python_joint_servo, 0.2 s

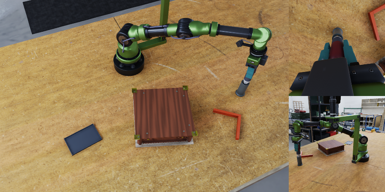R joints -40 60 28 32 -59 102 -8, 418 453 163, 11 7 -99, 51 -86 0, 33. Camera 943 -341 1097, -53 24 -81, 41 91 1
arm.servo_j([-0.704, 1.054, 0.492, 0.553, -1.025, 1.774, -0.132])
arm.gripper.move(0.033)

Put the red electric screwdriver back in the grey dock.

arm.servo_j([-0.705, 1.059, 0.491, 0.553, -1.024, 1.770, -0.129])
arm.gripper.move(0.023)
